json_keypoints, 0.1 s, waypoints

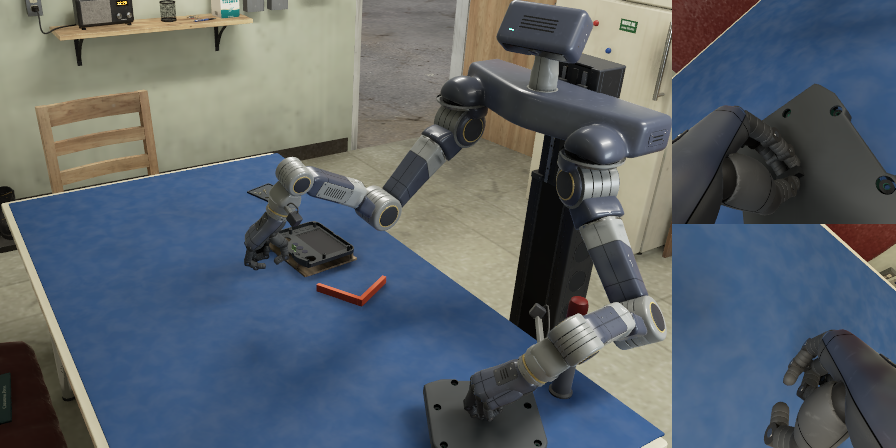R 624 -194 887, -29 -3 -96, 91 -32 -26, 9, tips 18 30 106, 18 64 108, 7 43 74, -10 40 66, -21 39 59. L 469 389 841, -11 -19 -98, -89 46 1, 3, tips 15 -37 124, 24 -55 125, 6 -56 126, -10 -43 56, -22 -42 51. Base. Camera 1226 1106 1728, -46 -76 -45, -86 50 2
{"right": {"points": [658.9, -190.3, 1001.8, 611.2, -189.4, 890.7, 637.8, -198.7, 883.0], "thumb": [17.5, 29.5, 106.3], "index": [17.9, 64.2, 108.0], "middle": [6.6, 43.4, 73.7], "ring": [-9.8, 39.9, 66.3], "little": [-21.1, 39.2, 59.2]}, "left": {"points": [481.6, 412.1, 957.9, 458.6, 394.3, 840.9, 479.2, 383.7, 840.7], "thumb": [14.8, -37.2, 124.2], "index": [23.8, -55.2, 125.3], "middle": [6.5, -55.7, 125.5], "ring": [-10.4, -42.6, 56.0], "little": [-21.9, -41.6, 50.6]}, "base": [0.0, 0.0, 0.000]}

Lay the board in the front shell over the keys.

{"right": {"points": [658.1, -190.5, 1002.1, 610.8, -188.9, 890.8, 637.9, -198.4, 883.1], "thumb": [17.5, 29.6, 106.3], "index": [18.1, 64.1, 107.9], "middle": [6.6, 43.4, 73.8], "ring": [-9.8, 39.8, 65.9], "little": [-21.6, 39.7, 58.5]}, "left": {"points": [480.2, 411.0, 971.6, 459.2, 393.4, 854.3, 476.9, 384.2, 854.2], "thumb": [16.3, -52.5, 118.5], "index": [22.1, -47.1, 122.4], "middle": [5.5, -48.9, 122.0], "ring": [-10.6, -42.9, 55.7], "little": [-21.4, -41.6, 50.5]}, "base": [0.2, 0.5, 0.000]}
